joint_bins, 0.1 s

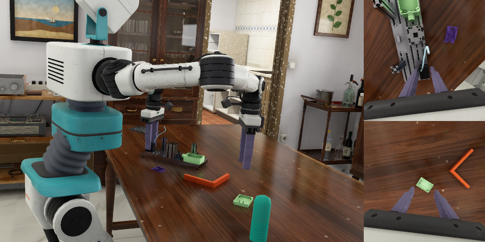R joints 118 68 -124 102 -82 80 64, 440 -390 907, 0 0 -100, 56 83 0, 64. L joints 81 39 -95 113 -101 84 16, 393 144 820, 0 2 -100, -86 -50 -1, 37. Torso joints 339. Base. Camera -438 -1248 1292, 57 80 -21, 82 -57 7

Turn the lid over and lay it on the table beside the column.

128 128 128 128 128 128 128 128 131 129 130 129 132 131 128 74 128 128 128 128
